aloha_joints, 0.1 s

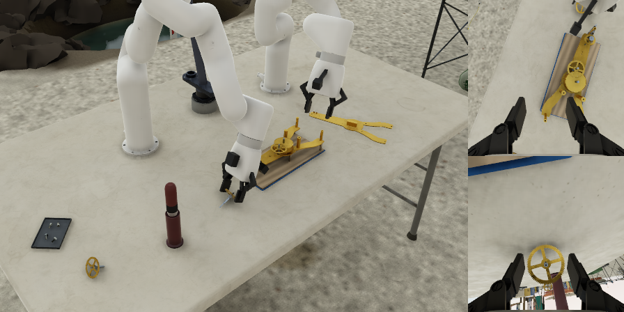R joints 59 21 -40 135 -27 37 -41, 479 -267 37, 9 -48 -87, 99 -6 14, 65. L joints -11 -2 36 130 32 37 -67, 498 73 200, 15 -40 -90, -94 -35 0, 61. Camera 1324 -1012 1020, -60 53 -60, 65 76 2
[-0.191, -0.032, 0.632, 2.265, 0.553, 0.649, -1.170, 0.69, 1.032, 0.359, -0.690, 2.355, -0.467, 0.651, -0.716, 0.73]

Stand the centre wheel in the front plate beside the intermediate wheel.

[-0.191, -0.032, 0.632, 2.265, 0.552, 0.649, -1.169, 0.69, 1.035, 0.360, -0.692, 2.355, -0.471, 0.650, -0.710, 0.73]
